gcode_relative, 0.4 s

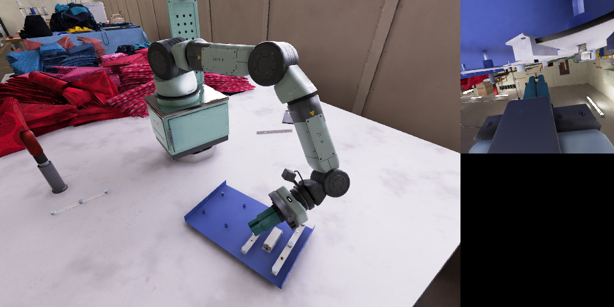R 503 -70 71, -19 -91 -36, 98 -21 1, 6. Camera 772 -309 553, -69 44 -58, 56 83 -3

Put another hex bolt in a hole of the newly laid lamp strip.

G91 G1 X2.8 Y-4.7 Z-10.7 A-0.4 B0.6 C0.1 S4.0
